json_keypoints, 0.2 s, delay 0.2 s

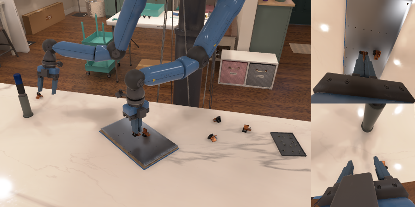R 293 -665 72, 32 -10 -94, 7 -99 13, 62. L 505 -123 76, -1 -1 -100, -82 58 0, 7. Camera 1369 166 747, -83 -20 -52, -24 97 0
{"right": {"points": [255.2, -653.2, 185.0, 290.4, -624.0, 66.6, 296.4, -705.6, 77.0]}, "left": {"points": [506.0, -122.5, 196.2, 494.5, -115.5, 76.2, 516.1, -130.8, 76.2]}}

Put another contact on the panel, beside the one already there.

{"right": {"points": [250.8, -727.2, 182.0, 262.1, -688.6, 61.7, 249.3, -770.0, 62.6]}, "left": {"points": [506.0, -122.6, 196.4, 495.4, -116.4, 76.4, 515.0, -130.2, 76.4]}}
